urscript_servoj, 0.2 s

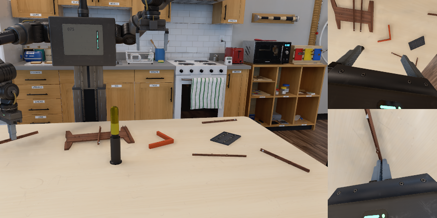R joints 82 35 -112 89 -64 -6 11, 526 -288 41, 0 1 -100, -73 -68 -1, 3. L joints 134 32 -125 89 -83 36 138, 541 329 435, 0 0 -100, 0 100 0, 110. Torso joints 764. Base. Camera 1770 156 503, -95 18 -27, 18 98 2
servoj([1.4345, 0.6054, -1.9529, 1.5517, -1.1085, -0.1051, 0.1960]) # right
rq_move(248) # right
servoj([2.3450, 0.5621, -2.1787, 1.5555, -1.4540, 0.6352, 2.4008]) # left
rq_move(0) # left
set_torso([0.764])
set_base([0.000, 0.000, 0.0000])

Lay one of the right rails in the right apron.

servoj([1.4496, 0.5998, -1.9455, 1.5712, -1.1273, -0.1019, 0.2115]) # right
rq_move(255) # right
